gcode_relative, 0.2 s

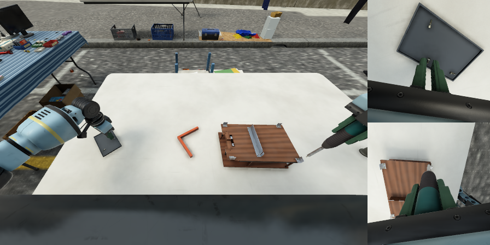R 373 -495 274, 0 -1 -100, -96 -27 0, 33. L 517 379 40, 0 0 -100, 52 86 0, 11. Base. Camera 153 0 614, 62 0 -78, 0 -100 0

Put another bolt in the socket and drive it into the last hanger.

T1 G91 G1 X-4.8 Y0.8 Z-1.2 A0.0 B0.0 C0.0 S0.0
